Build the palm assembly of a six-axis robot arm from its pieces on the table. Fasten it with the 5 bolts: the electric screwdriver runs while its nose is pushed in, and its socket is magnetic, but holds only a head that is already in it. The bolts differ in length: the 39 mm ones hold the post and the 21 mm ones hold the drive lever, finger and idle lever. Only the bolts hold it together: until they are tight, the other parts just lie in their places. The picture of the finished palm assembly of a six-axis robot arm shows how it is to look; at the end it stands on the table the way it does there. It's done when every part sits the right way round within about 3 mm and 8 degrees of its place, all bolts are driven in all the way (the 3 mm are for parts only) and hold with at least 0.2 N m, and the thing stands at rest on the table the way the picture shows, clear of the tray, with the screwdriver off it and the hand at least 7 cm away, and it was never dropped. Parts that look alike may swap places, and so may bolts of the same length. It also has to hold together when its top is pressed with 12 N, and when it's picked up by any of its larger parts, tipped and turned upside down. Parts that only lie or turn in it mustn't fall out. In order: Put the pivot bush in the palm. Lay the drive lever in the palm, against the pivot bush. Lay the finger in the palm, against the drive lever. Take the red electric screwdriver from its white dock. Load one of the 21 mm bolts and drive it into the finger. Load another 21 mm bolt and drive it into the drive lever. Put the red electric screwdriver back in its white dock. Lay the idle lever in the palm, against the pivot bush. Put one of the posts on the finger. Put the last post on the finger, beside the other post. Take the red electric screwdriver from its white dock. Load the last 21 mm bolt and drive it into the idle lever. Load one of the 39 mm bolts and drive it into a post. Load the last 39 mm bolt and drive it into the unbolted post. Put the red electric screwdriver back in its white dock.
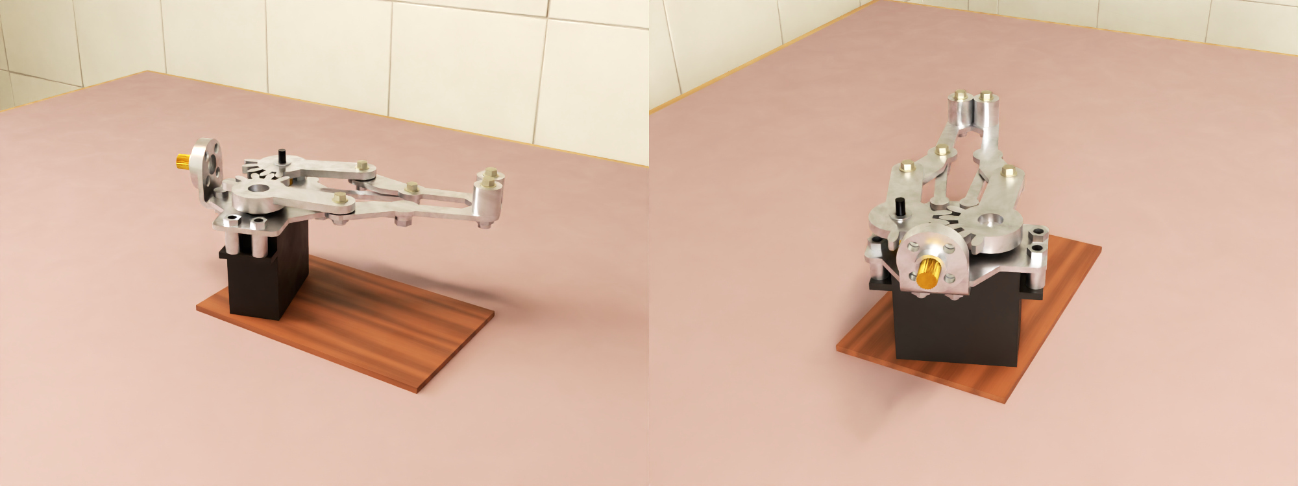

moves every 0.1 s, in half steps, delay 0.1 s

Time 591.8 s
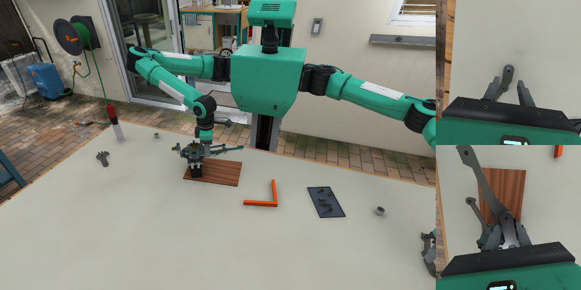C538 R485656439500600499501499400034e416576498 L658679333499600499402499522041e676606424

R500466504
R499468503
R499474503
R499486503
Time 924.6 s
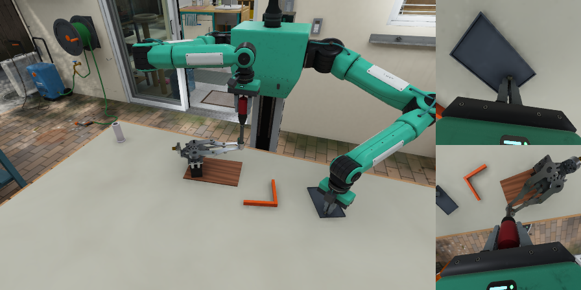C538 R521614450500600501407500537037e431565474 L599687385500600500560500420004e677603428

R499506503
hold
hold
hold
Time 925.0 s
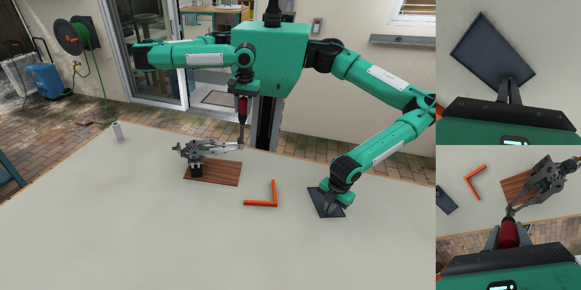C538 R521615450500600500407500537037e432565474 L599687385500600500560500420004e677603428

hold
R497506503e511626484
Le497500497
hold
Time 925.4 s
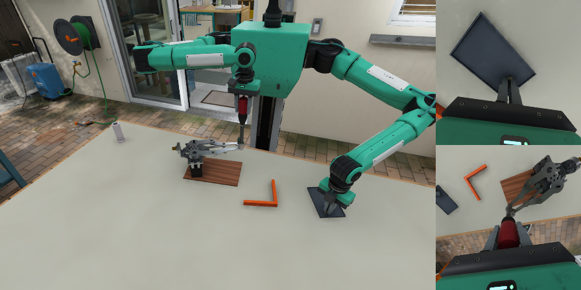C538 R521614450500600500407500537037e432573472 L599687385500600499560500420004e677603428

R499506503 L498498501
R500506504
R499504503
hold
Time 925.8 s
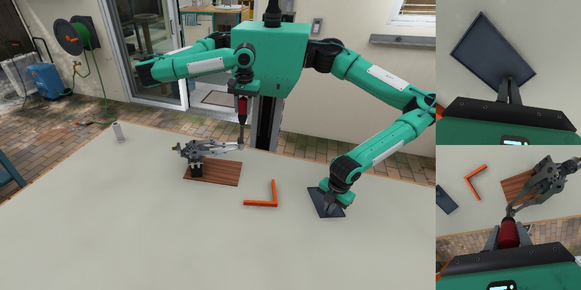C538 R521615450500600500407500536037e433579472 L599687385500600500560500420004e677602428

hold
L498492501
R500504504e496494502 L496484502500498500500
R500500504e497482503 L490476507502494504500
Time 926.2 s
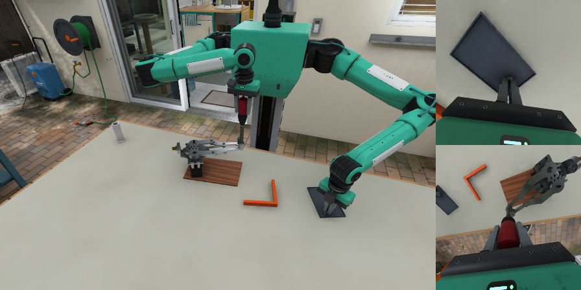C538 R521615450500600500407500537037e433579472 L599687385500600500560500420004e677602428

R499496503e495478504 L481470512507488506500
R499492503 L467464519513480510500e492494492
R499492503 L452464525517472514500
R499486503 L437462532523466518500
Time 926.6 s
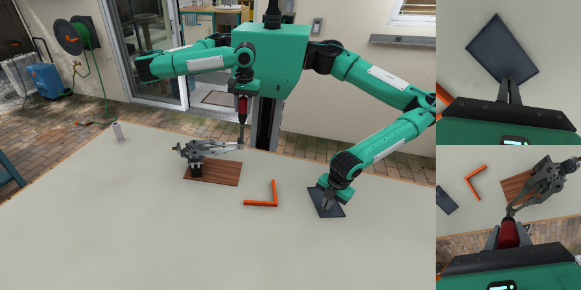C538 R521614450500600500407500537037e432575472 L595682387495600504567506426004e677602427

R499478503 L429468538529462520500
R499472503 L427466538531458521500
R499470503e499468503 L430466539534458518500
R498466495e499450507 L428464540535460515500
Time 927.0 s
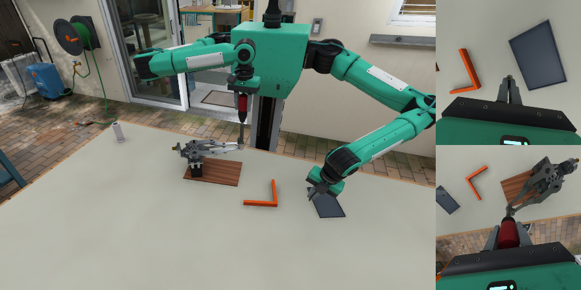C538 R521611450500600500407500537037e432573472 L581674394478596520582529451004e674603426

R495462485 L425464537537462514500
R493460475 L427466538541464513500
R492458466e506476499 L426462535541466513500
R490462456 L428466536542466510500e471516489
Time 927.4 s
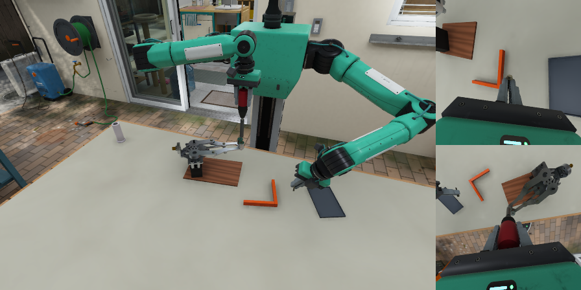C538 R520603447500600500407500537037e433565473 L565667402461585536588546486004e669607423

R487464447498500501500e508470499 L429464538543468508500
R486466443e510458502 L429462538546470506500
R487470445 L429464538548472505500
R490474452 L428460536548474505500
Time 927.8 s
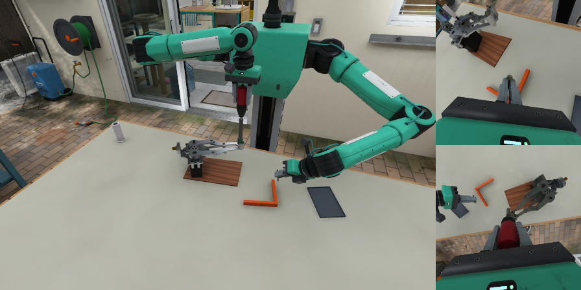C538 R518597435500600500407500537037e435557473 L550660409446568550584550523004e664611421

R490480463 L428460536549476502500
R493484475 L431460537551478502500
R495486485 L431460537551480502500
R498492495 L433460536551482502500e458528494
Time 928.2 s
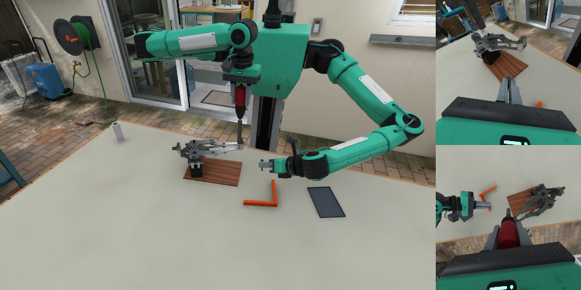C538 R516593426500600500407500537037e437555472 L535652416435546561576536554004e656617420

L433460536553486501500
L439464531548488499500
L448470525541492499500
L462476519530494500500
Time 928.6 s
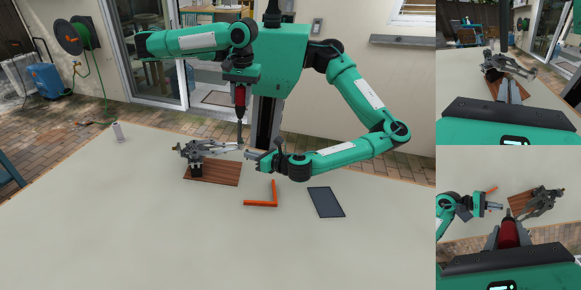C538 R516592425500600500407500537037e437555471 L521644423428522566569512571004e648623419

L474484516520496500500
L487492510511498500500
L496496506
hold
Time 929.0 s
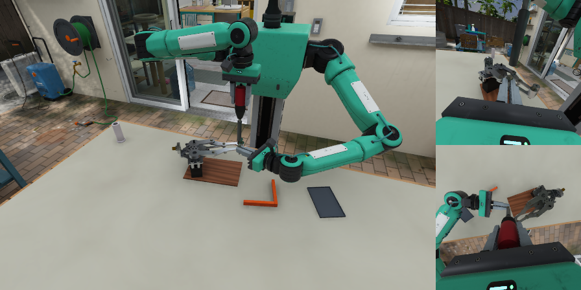C538 R516592425500600500407500537037e437555471 L515640426426511567567500574004e644627420

L501498502
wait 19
R499498503
R499500503
R501506502
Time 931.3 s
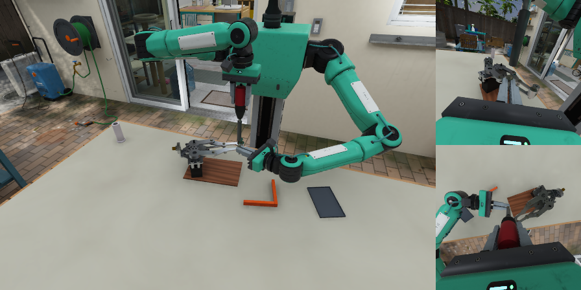C538 R516592425500600500407500537037e437555471 L515640426426511567567500574004e644627420

R502510504
R502514504
R501514502
R499510503
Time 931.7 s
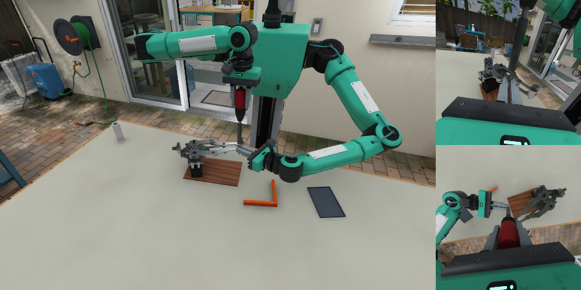C538 R516595425500600500407500537037e437557471 L515640426426511567567500574004e644627420

R499506503
hold
hold
hold
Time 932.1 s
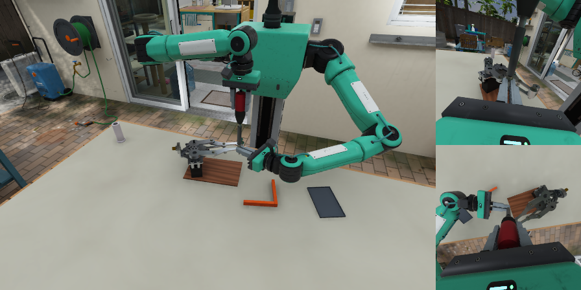C538 R516597425500600500407500537037e437558471 L515640426426511567567500574004e644627420

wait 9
R499498503
R499500503
R499500503
R500500504
R500502504
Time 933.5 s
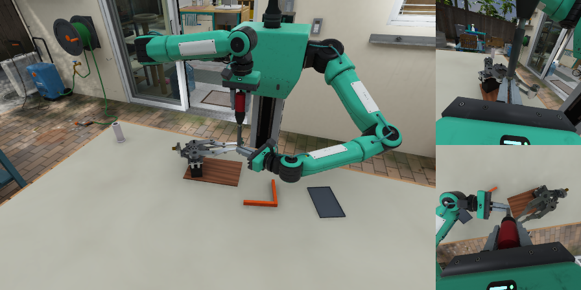C538 R516598425500600500407500537037e437558471 L515640426426511567567499574004e644627420

R499504503
R501506502e498500501
R501506502 L499494503
R500506504
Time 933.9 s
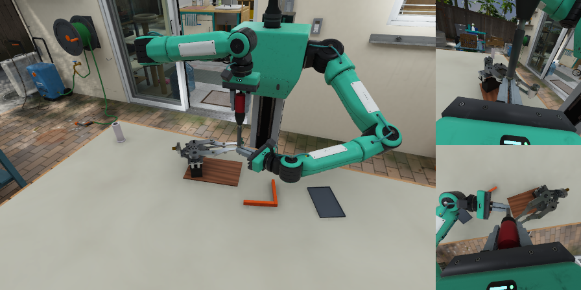C538 R516599425500600500407500537037e437558471 L515641426426512567567499574004e644627420

R500506504
R499506503
R499506503498502501500
hold
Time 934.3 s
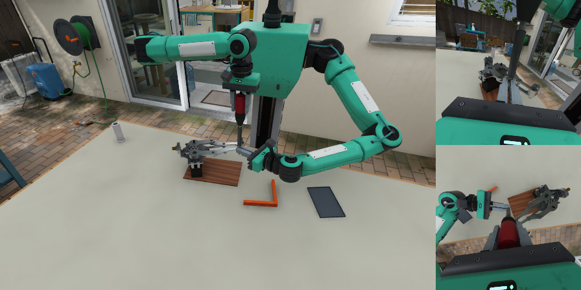C538 R516599425501600500407501537037e436558471 L515641426426512567567499574004e644627420

R502502504500500500500
hold
hold
hold
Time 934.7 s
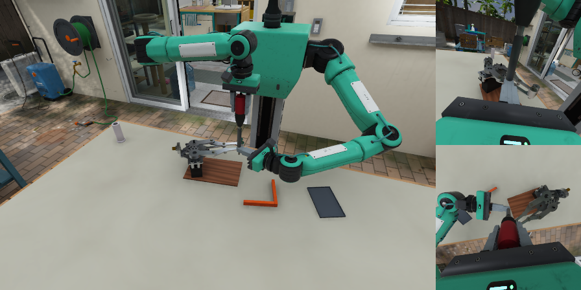C538 R516600425500600499407500538037e436558471 L515641426426511567567500574000e644627420

hold
L501498502500500500521
hold
hold
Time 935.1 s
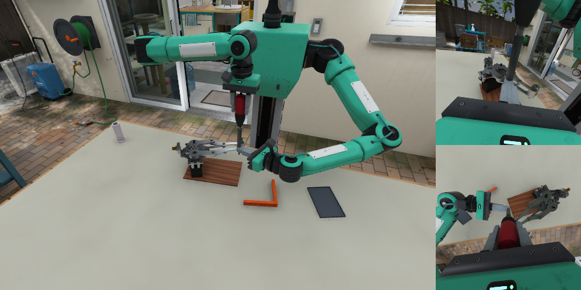C538 R516600425500600499407500538037e436558471 L515641426426511567567500574002e644627420

hold
hold
R499494503
L499498503
hold
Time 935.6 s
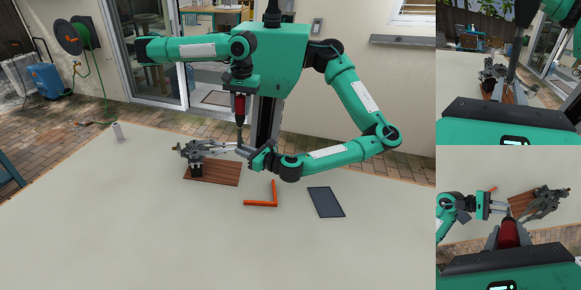C538 R516600425500600500407500538037e436559471 L515640426426511567567500574021e644627420

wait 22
L504498500
L511498495
L521494489497500499500
L533492481497500497500
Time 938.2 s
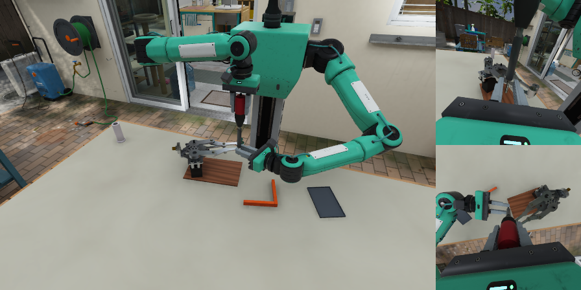C538 R516600425500600500407500538037e436559471 L516640425426511567567499574021e644627420

R500496511 L552488475495500493500
R503494521 L568486475491500489500
R503492538 L584482476485500485500e564444501
R505490552 L593480479483500481500
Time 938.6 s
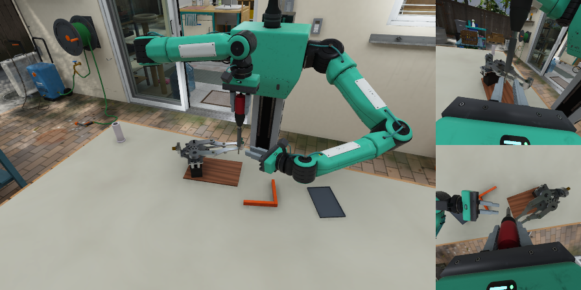C538 R516600427500600500407500538037e436559472 L527638420427518566567499574021e652621420

R507488567 L597480477482500479500
R510488577 L597482477480502478500
R510492583 L599482476480502478500
R509494581 L600480478481502478500
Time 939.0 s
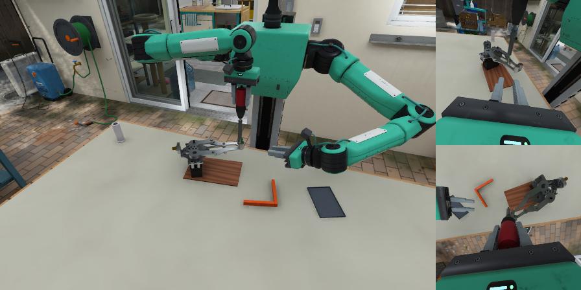C538 R518599440500600499407500538037e433557475 L547635415431537562567500575021e668608423

R508498573e489490514 L601480477481500478500e555442526
R506504559 L599480476480500478500
R503508542 L601480476480502478500
R503510527 L599482476480502478500
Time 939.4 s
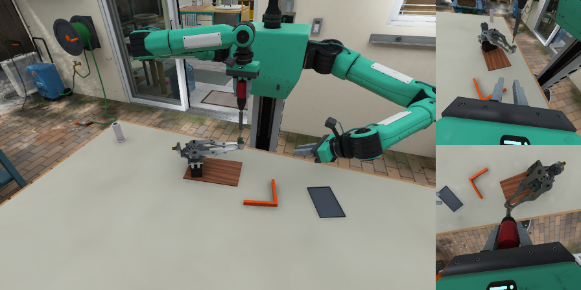C538 R520599454500600499407500538037e431556477 L569631409438555555566500575021e681596430

R499510513 L589482479482500479500
R499510507 L577484482486500482500
R499504503 L555488487490502487500
L538490492492502491500
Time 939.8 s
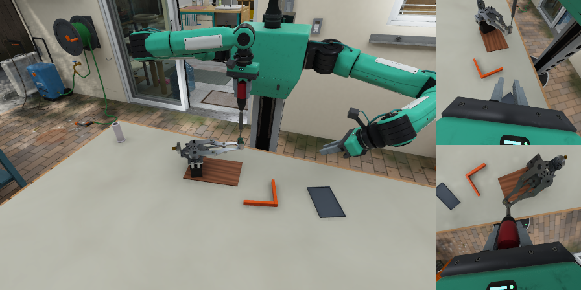C538 R520602457500600499407500538037e430557477 L588628404447570547566500575021e690589437

L519494498
L505496502
hold
hold
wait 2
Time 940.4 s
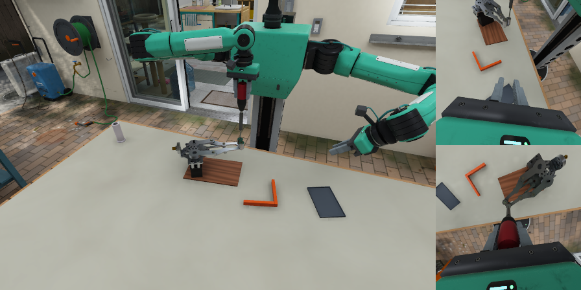C538 R520602457500600500407500538037e430557477 L593627403450574545567500574021e691588439

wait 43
R499498503
R499500503
R499502503
R497504503
hold
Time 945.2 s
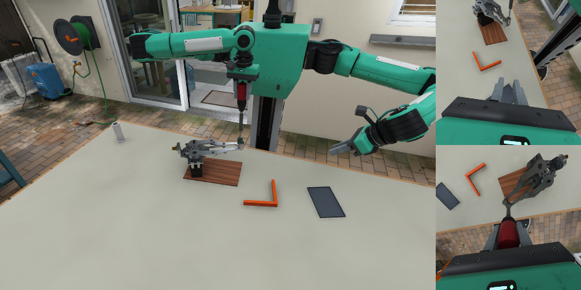C538 R520603457500600500407500538037e430558477 L593627403450574545567500574021e691588439

R499498503
hold
hold
hold
hold
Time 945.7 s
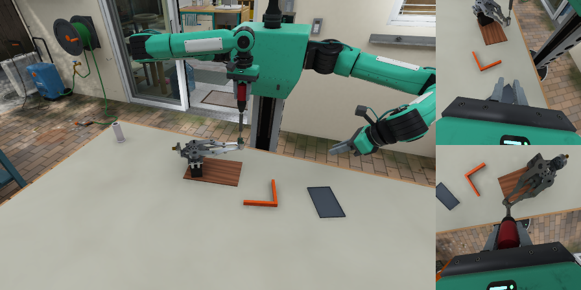C538 R520604457500600500407500538037e430558477 L593627403450574545567500574021e691588439

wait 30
R499498503
R497500503
R497500503
R499502503
R499502503
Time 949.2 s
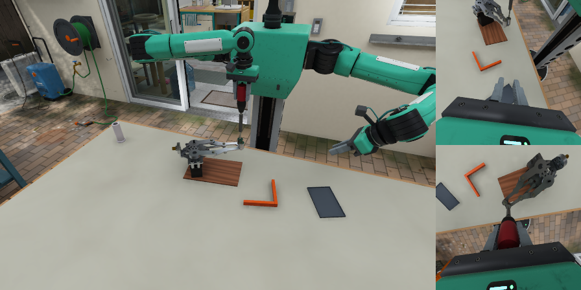C538 R520604457500600499407500538037e430558477 L593627403450574545567500574021e691588439

R499502503
hold
hold
hold
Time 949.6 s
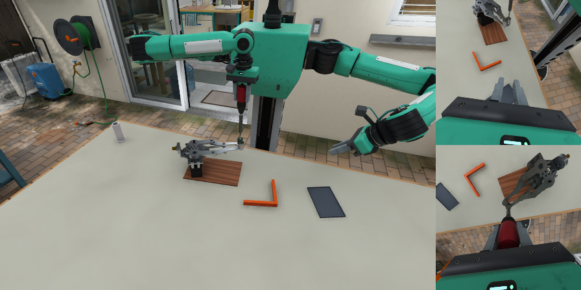C538 R520605457500600499407500538037e430559477 L593627403450574545567500574021e691588439

hold
hold
hold
hold
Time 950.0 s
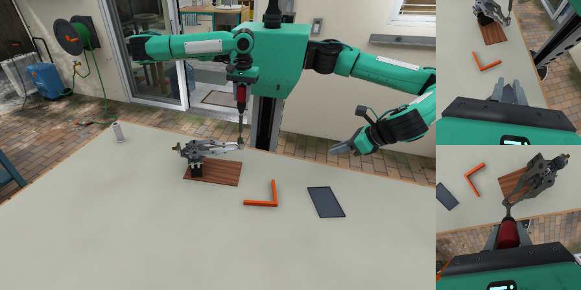C538 R520605457500600500407500538037e430559477 L593627403450574545567500574021e691588439

hold
hold
R499498503
R501498502
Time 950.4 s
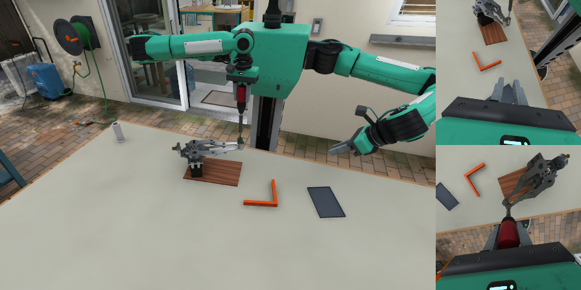C538 R520605457500600499407500538037e430559477 L593627403450574545567500574021e691588439

hold
hold
R498496501
hold
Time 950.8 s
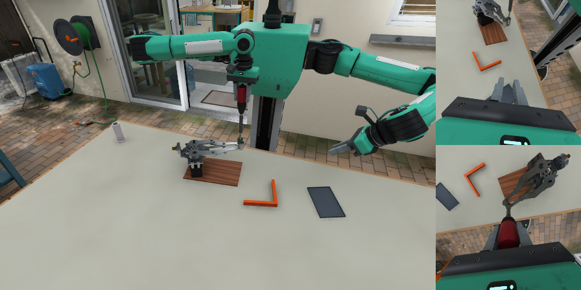C538 R520605457500600500407500538037e430559477 L593627403450574545567500574021e691588439

hold
hold
hold
R500498504
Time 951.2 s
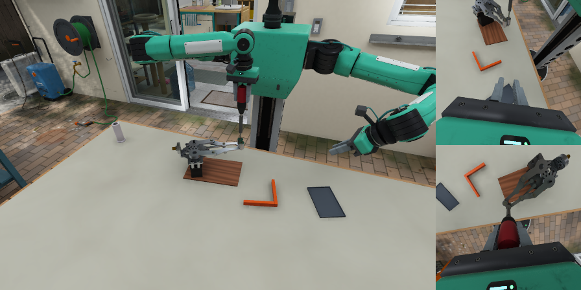C538 R520605457500600500407500538037e430559477 L593627403450574545567500574021e691588439

R500502504
R499506503
R499508503
R499508503
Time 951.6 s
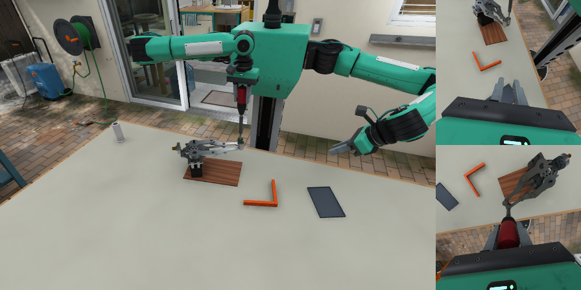C538 R520607457500600500407500538037e430560476 L593627403450574545567500574021e691588439

R499506503
R497506503
R498506505
R500508504
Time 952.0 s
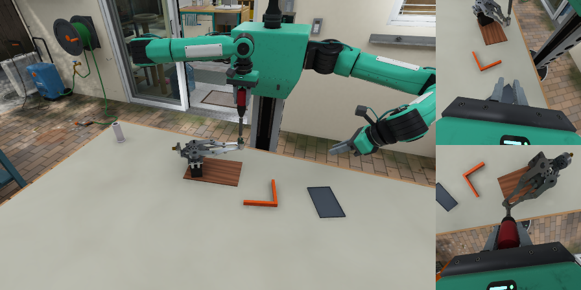C538 R520609457500600500407500538037e430561476 L593627403450574545567500574021e691588439

R499508503
R499508503
R499506503
R499506503
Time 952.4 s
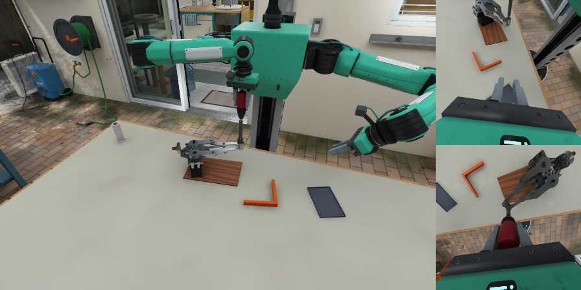C538 R520611457500600499407500538037e430563476 L593627403450574545567500574021e691588439

R499508503
R499506503
R499502503
hold
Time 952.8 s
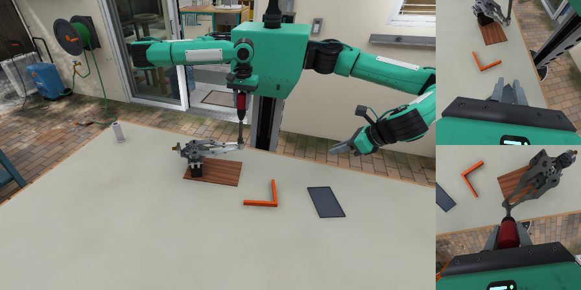C538 R520613457500600499407500538037e430564476 L593626403450574545567500574021e691588439

hold
hold
hold
R499504503
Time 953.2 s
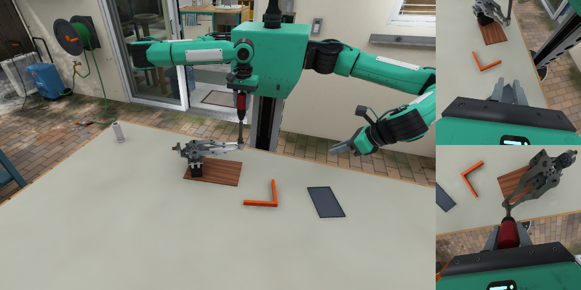C538 R520613457500600500407500538037e430564476 L593627403450574545567500574021e691588439

hold
R499504503
R499504503
R499506503
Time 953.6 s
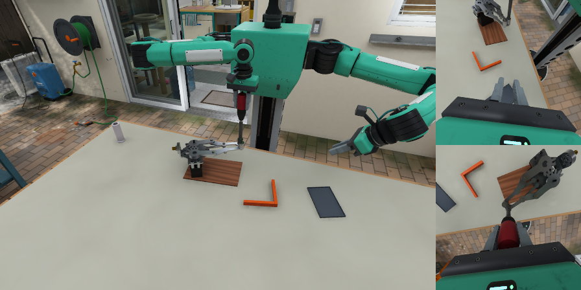C538 R520613457500600500407500538037e430564476 L593627403450574545567500574021e691588439

hold
hold
R497504503
R497506503
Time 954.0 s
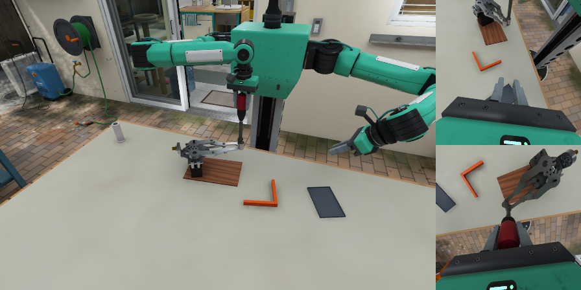C538 R520613457500600500407500538037e430564476 L593627403450574545567500574021e691588439

hold
hold
R499504503
R499506503
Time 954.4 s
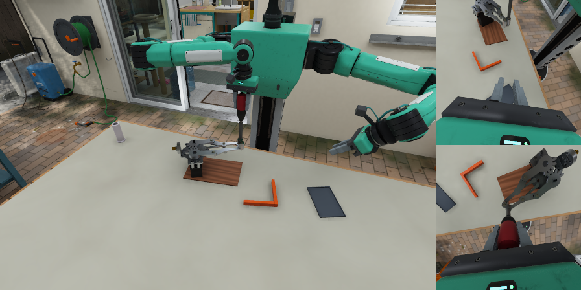C538 R520614457500600499407500538037e429565476 L593627403450574545567500574021e691588439

hold
hold
hold
R499506503
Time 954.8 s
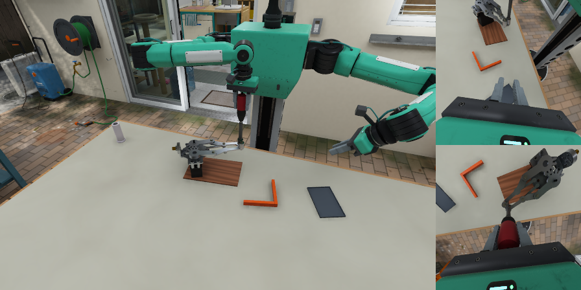C538 R520614457500600499407500538037e430565476 L593626403450574545567500574021e691588439

hold
hold
hold
R499506503
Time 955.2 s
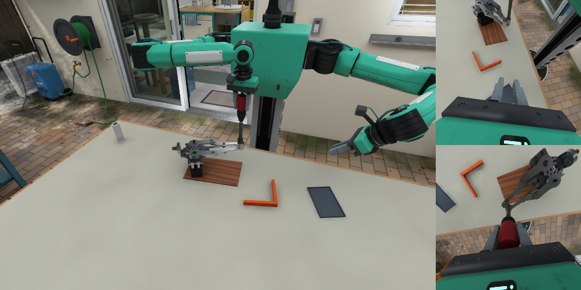C538 R520614457500600500407500538037e430565476 L593626403450574545567500574021e691588439

hold
hold
hold
hold
